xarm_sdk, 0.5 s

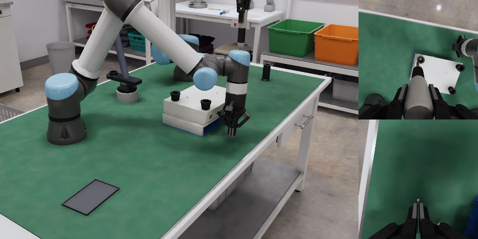R 592 -80 39, 3 -13 -99, -98 -21 0, 1. L 492 152 417, 0 -1 -100, 17 -98 1, 34. Camera 1165 -1284 704, -51 75 -43, 83 56 1
right.set_servo_cartesian([592.0, -79.9, 38.7, -179.9, -7.6, -78.1])
right.set_gripper_position(14)
left.set_servo_cartesian([492.1, 152.1, 417.4, 179.5, 0.0, 10.0])
left.set_gripper_position(343)

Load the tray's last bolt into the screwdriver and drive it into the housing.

right.set_servo_cartesian([592.0, -79.7, 30.0, -180.0, -7.6, -78.1])
right.set_gripper_position(0)
left.set_servo_cartesian([492.0, 152.1, 418.4, 179.5, 0.0, 10.0])
left.set_gripper_position(245)
